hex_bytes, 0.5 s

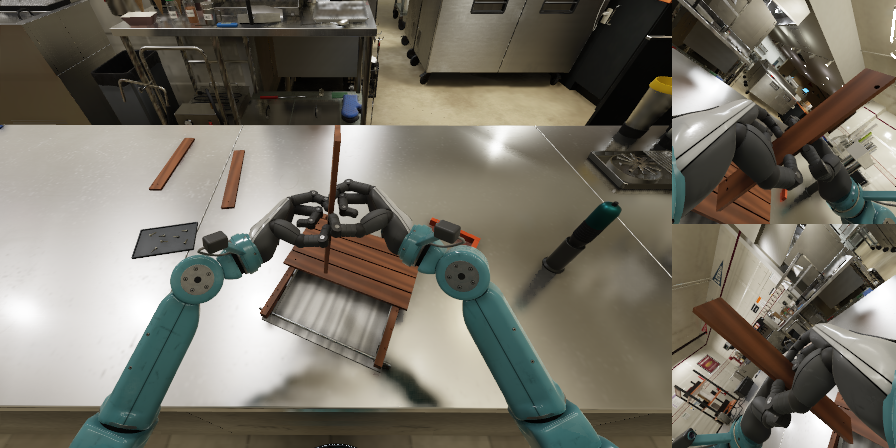R -17 316 321, -100 -4 0, 0 0 100, 21, tips 16 21 106, 17 70 107, 6 44 73. L -3 342 320, 100 0 -1, -1 0 -100, 20, tips 17 -23 107, 17 -70 108, 6 -45 63. Base. Head 0 48. Camera 591, 0 74 67, 100 0 0

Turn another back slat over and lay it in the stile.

800800800800800800F2B8048407F68117C27F48008027CA800800800800800800F2A800800800800800800800800800800800800800800
